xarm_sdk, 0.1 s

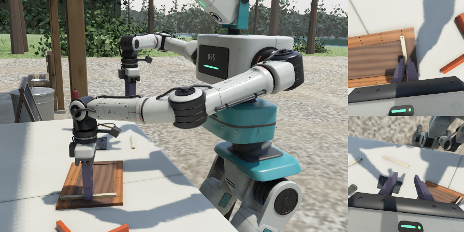R 338 -328 938, 0 1 -100, 0 100 1, 56. L 566 63 784, 0 0 -100, 22 98 0, 10. Base. Camera 656 948 1257, -36 -90 -26, -93 37 2
right.set_servo_cartesian([338.3, -328.3, 938.2, 179.5, -0.2, -179.9])
right.set_gripper_position(374)
left.set_servo_cartesian([565.6, 63.3, 783.9, -179.9, 0.1, 167.4])
left.set_gripper_position(65)
base.move(0.0, 0.0, 0.0)

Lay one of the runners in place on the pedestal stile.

right.set_servo_cartesian([338.6, -328.3, 938.1, 179.7, -0.3, -180.0])
left.set_servo_cartesian([565.7, 63.2, 782.7, -179.9, -0.2, 167.4])
left.set_gripper_position(197)
